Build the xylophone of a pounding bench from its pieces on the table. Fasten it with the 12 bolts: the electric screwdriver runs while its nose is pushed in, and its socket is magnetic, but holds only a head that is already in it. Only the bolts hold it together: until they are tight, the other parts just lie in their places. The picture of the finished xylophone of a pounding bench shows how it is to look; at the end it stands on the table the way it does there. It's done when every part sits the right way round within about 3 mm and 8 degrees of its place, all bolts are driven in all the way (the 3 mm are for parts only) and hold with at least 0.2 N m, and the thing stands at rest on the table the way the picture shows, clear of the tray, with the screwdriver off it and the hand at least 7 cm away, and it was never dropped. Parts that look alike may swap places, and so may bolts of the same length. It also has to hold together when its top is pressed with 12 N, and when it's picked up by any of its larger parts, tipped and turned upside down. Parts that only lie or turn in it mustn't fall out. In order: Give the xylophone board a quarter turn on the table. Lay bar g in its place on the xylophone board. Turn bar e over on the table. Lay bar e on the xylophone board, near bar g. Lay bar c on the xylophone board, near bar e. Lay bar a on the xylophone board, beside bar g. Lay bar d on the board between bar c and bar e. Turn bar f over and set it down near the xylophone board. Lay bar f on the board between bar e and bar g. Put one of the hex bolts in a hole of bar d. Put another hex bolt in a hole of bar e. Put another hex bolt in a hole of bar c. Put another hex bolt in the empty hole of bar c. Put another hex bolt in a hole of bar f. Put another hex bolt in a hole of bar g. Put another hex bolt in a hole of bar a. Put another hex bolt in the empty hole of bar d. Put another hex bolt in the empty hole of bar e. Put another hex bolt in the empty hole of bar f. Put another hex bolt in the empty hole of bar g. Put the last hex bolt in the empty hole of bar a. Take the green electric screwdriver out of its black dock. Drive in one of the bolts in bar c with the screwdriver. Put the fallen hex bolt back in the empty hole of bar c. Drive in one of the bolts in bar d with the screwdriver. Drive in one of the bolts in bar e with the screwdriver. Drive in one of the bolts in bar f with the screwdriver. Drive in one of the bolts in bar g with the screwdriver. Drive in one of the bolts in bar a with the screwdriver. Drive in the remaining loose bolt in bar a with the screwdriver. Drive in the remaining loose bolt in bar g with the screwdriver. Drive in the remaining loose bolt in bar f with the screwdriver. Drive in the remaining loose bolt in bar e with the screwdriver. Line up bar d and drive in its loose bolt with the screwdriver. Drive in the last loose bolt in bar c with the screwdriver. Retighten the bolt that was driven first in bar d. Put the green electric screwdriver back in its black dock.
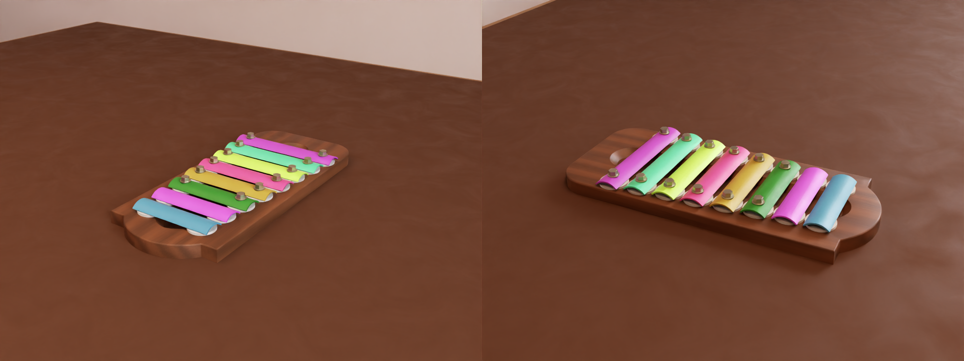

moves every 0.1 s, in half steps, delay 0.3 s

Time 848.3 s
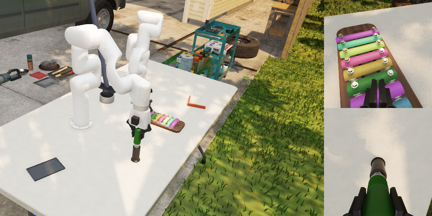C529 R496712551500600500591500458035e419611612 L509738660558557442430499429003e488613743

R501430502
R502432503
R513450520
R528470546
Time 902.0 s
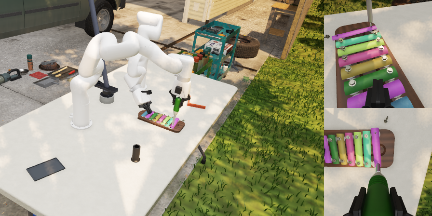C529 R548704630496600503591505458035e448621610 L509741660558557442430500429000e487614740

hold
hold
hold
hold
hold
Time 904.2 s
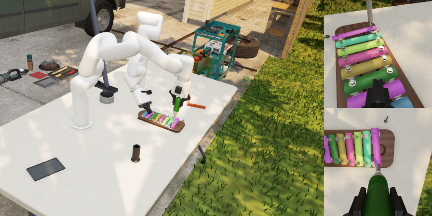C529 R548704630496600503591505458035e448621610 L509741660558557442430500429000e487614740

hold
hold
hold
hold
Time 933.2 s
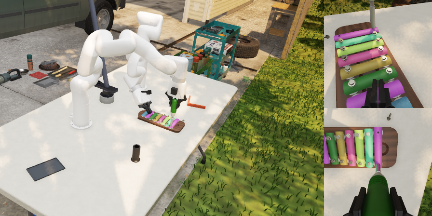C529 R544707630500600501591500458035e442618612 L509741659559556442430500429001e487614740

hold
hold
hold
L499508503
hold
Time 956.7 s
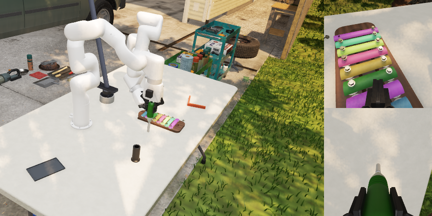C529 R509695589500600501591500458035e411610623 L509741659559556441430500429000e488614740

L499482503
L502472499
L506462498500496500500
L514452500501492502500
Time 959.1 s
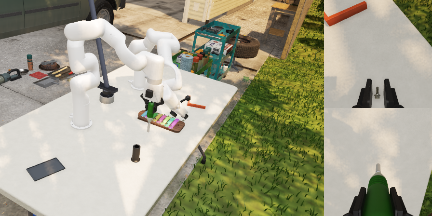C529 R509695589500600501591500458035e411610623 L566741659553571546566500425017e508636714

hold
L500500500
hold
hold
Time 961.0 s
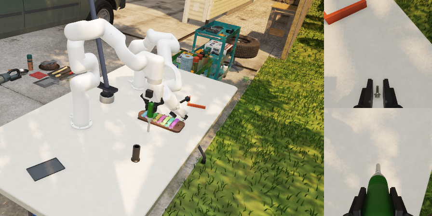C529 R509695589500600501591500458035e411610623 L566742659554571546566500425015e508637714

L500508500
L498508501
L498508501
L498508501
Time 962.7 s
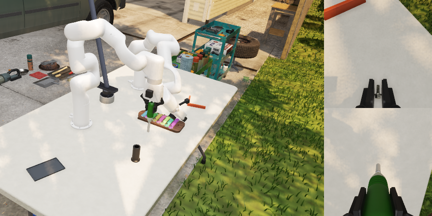C529 R509695589500600501591500458035e411610623 L566746659554571546565500424011e509638712

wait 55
L500494500
L500480500
L499462498498498504500
L494446499489494512500
L490444499478488524500
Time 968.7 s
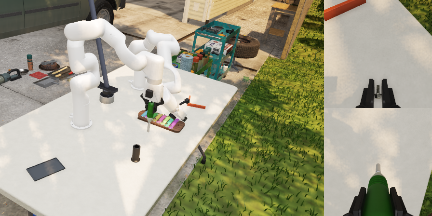C529 R509695589500600501591500458035e411610623 L566745659554571546565500424011e509638713

L486452497465480538500
L478464496454474547500
L477476494447472547500
L475488491443472545500
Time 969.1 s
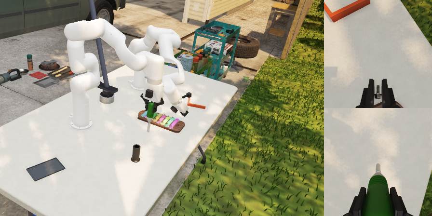C529 R509695589500600501591500458035e411610622 L564735658543581540569499428011e508631719

L475500491441472544500
L480506492442474539500
L483520492446478534500
L488528493456482524500
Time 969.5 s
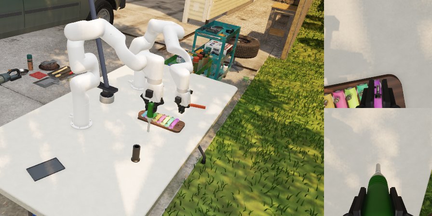C529 R509695589500600501591500458035e411610623 L559730657508599511582499443011e511622733

L492532498471486514500
L496528498483492507500
L497528499
L500522500
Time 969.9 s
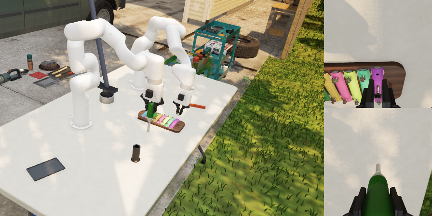C529 R509695589500600501591500458035e411610622 L556734655488597477590500456011e513620742

L499510498
hold
hold
hold
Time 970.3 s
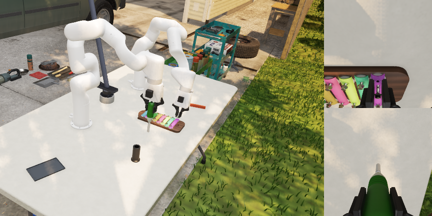C529 R509695589500600501591500458035e411610623 L555739655487595472591500458011e516621742

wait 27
L498502501
L499504503501502502500
L499506503502502503500
L503506501
hold
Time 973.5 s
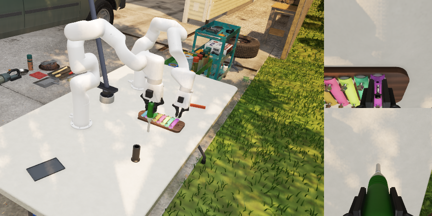C529 R509695589500600501591500458035e411610623 L555739655487595472591500458011e516621742

L502502499
L500502500
hold
hold
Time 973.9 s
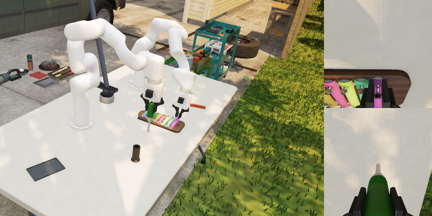C529 R509695589500600501591500458035e411610623 L555741656486595473590502457011e517622742

hold
L500502500
L499502498
hold
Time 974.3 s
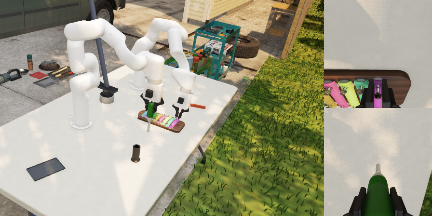C529 R509695589500600501591500458035e411610623 L555741655486595473590501457011e517622742

hold
L500500500
L500502500
hold
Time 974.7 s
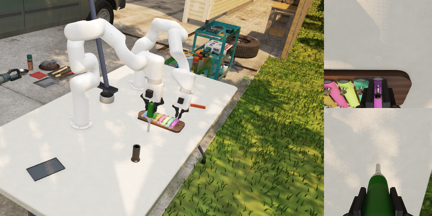C529 R509695589500600501591500458035e411610623 L555741655486595473591501458011e518622742

L501502502
L501502502
hold
L501502502
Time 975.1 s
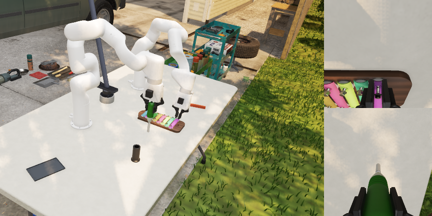C529 R509695589500600501591500458035e411610623 L555742655486595473591501457011e518622741

L501502502
hold
hold
hold
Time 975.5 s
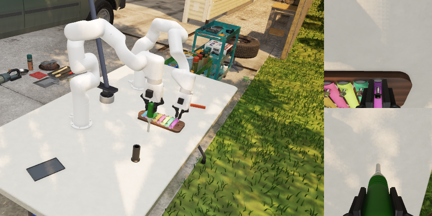C529 R509695589500600501591500458035e411610623 L555742655486595473590501457011e518622741

hold
hold
hold
L501500502500500500514
L501500502500500500504
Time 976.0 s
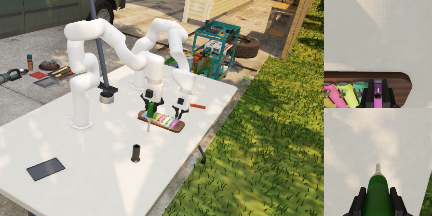C529 R509695589500600501591500458035e411610623 L555742655486595473590501457011e518622741

hold
L500490500
L499480498
L501474497
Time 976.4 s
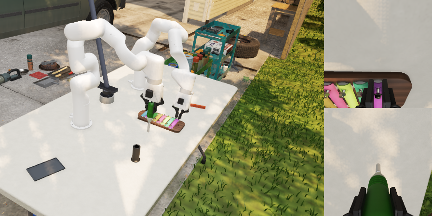C529 R509695589500600501591500458035e411610623 L556742656486595472591501458014e518622741

L500478500
L500486500
hold
hold
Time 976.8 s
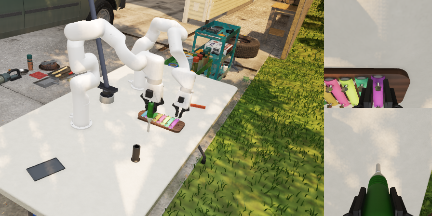C529 R509695589500600501591500458035e411610623 L556739656486595473591501457015e516621742

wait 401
L497498499502504499500
L489498502507512496500
L479496502513524491503
L467496505522538486503
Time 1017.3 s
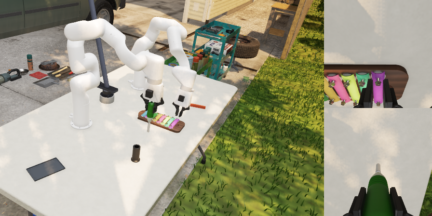C529 R509695589500600501591500458035e411610623 L556737656486595473590501457015e516620743

L457496507527550480496
L450494507528558474500
R502498503 L449494510528560470493
R513498513 L448492508526562463500
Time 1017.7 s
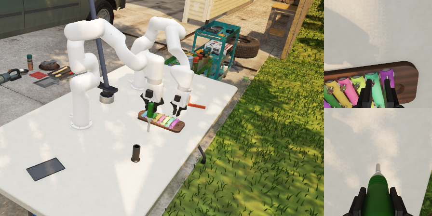C529 R509695589500600501591500458035e411610623 L550737656489598486579501439018e513620741

R527500526 L448494508523562463500
R542500542 L447492507517564460500
R553502551 L447492507513564458500
R559502559 L447494504508562458500
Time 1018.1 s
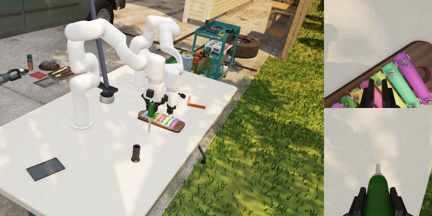C529 R511695590500600501591500458035e412610622 L540735658510599506546500411011e506618739

R560504561 L447492504503562457497
R560502561 L449492503496562457500
R560504561 L445492500491562458500
R561506563 L443494502488564460500
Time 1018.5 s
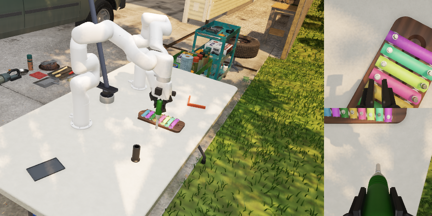C529 R522696601500600501591501458035e419610619 L529734659541591501502501400011e496615741

R560506561 L445494500485562462500
R559506559 L448494501481558464500
R554510556 L452498500480552470500
R537518545 L468514502487538480500
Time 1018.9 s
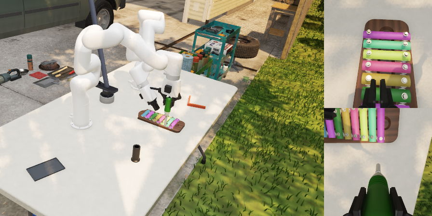C529 R535697614500600501591501458035e429612614 L518732660560575472458500409006e489612747

R523524531 L483526499491522489500
R514526517 L492532498
R508522512 L497528499
R502512506 L500514500499500498500
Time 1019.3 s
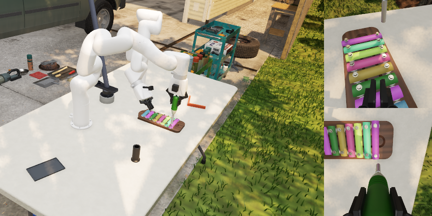C529 R544700625500600501591501458035e440617612 L510734660559559445431500427006e486612749

L500504500
R500496500
hold
hold
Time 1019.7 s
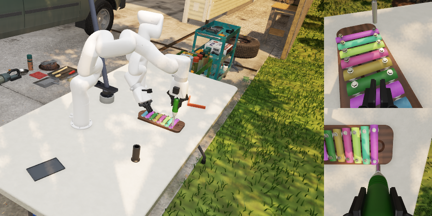C529 R546705627500600501591501458035e443618612 L509738660558557442429500429006e488613743

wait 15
L500502500
L500506500
L500510500
L500510500
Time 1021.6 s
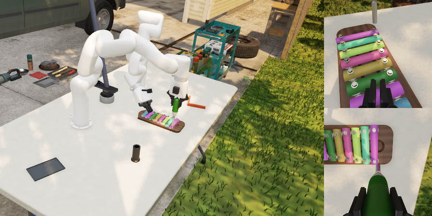C529 R546704627500600501591500458035e443618612 L509738660558557442430500429006e488613743

L498510501
L500508500
L500508500
L500508500
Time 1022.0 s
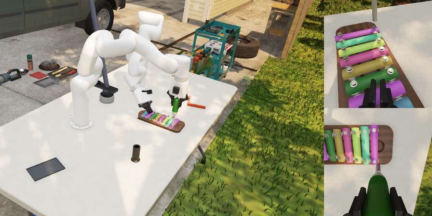C529 R546704627500600501591500458035e443618612 L509740660558557442430500429006e489614741

L501510502
L501510502
L501510502503500501497
hold
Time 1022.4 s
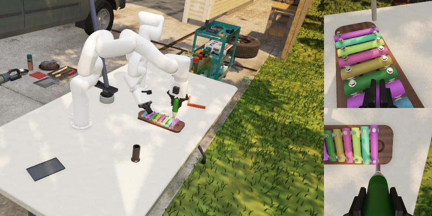C529 R546704627500600501591500458035e443618612 L509741659558557442430500429006e489614740

hold
L502510503501500502508
hold
L502508506
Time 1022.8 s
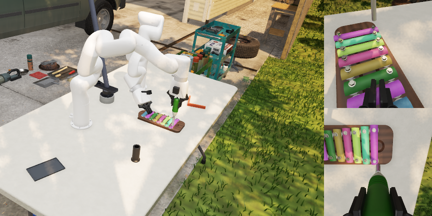C529 R546704627500600501591500458035e443618612 L509741659558557442429500429002e489614740

hold
hold
hold
hold
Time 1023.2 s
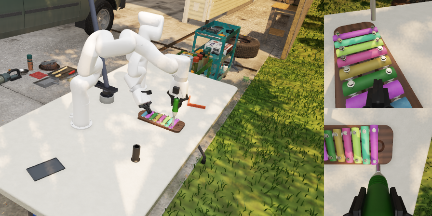C529 R546704627500600501591500458035e443618612 L509741659558557442429499429000e489614740

hold
L502510506
hold
hold
hold
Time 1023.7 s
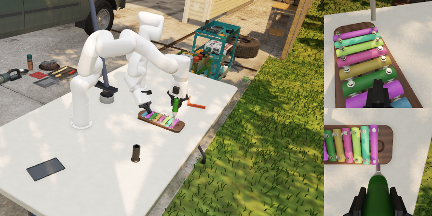C529 R546704627500600501591500458035e443618612 L509741659558557442429499429000e489614740

hold
hold
hold
hold
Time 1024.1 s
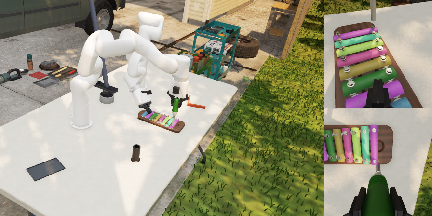C529 R546704627500600501591500458035e443618612 L509741659558557442429499429000e489614740

hold
hold
hold
hold
hold
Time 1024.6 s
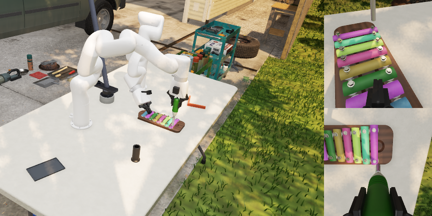C529 R546704627500600501591500458035e443618612 L509741659558557442429499429000e489614740

hold
hold
hold
hold
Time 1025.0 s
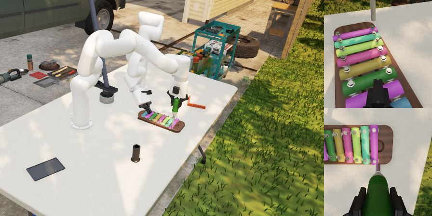C529 R546704627500600501591500458035e443618612 L509741659558557442429499429000e489614740

hold
hold
hold
hold
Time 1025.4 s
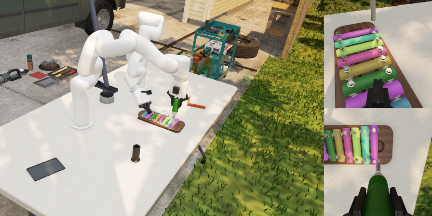C529 R546704627500600501591500458035e443618612 L509741659558557442429499429000e489614740

hold
hold
hold
hold
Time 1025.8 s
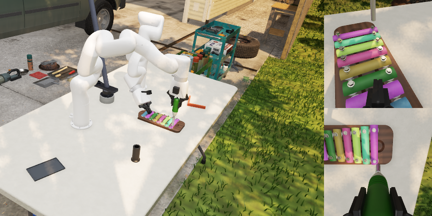C529 R546704627500600501591500458035e443618612 L509741659558557442429499429000e489614740

hold
hold
hold
hold
hold
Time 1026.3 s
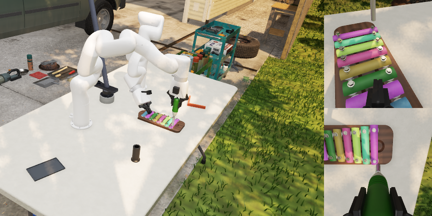C529 R546704627500600501591500458035e443618612 L509741659558557442429499429000e489614740

hold
hold
hold
hold
